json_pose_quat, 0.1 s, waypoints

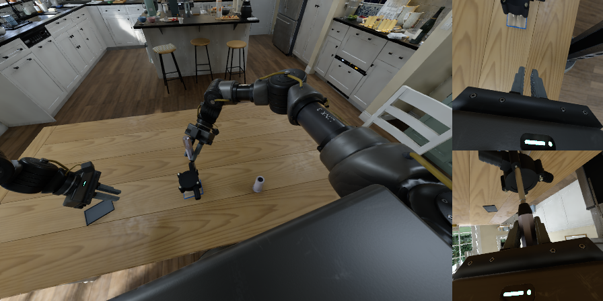R 519 -17 994, -47 62 -63, -80 -60 0, 28. L 456 272 970, -7 -49 -87, -99 15 0, 14. Base. Camera 120 -26 1491, 59 -22 -78, -35 -94 0
{"right": {"position": [0.519, -0.017, 0.994], "rotation": [0.194, -0.806, 0.403, 0.387], "gripper": 0.028}, "left": {"position": [0.456, 0.272, 0.970], "rotation": [0.194, 0.631, -0.733, 0.167], "gripper": 0.014}, "base": [0.000, 0.000, 0.000]}

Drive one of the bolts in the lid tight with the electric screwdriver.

{"right": {"position": [0.519, -0.017, 0.990], "rotation": [0.194, -0.808, 0.404, 0.382], "gripper": 0.000}, "left": {"position": [0.457, 0.272, 0.969], "rotation": [0.196, 0.634, -0.730, 0.165]}, "base": [0.000, 0.000, -0.001]}
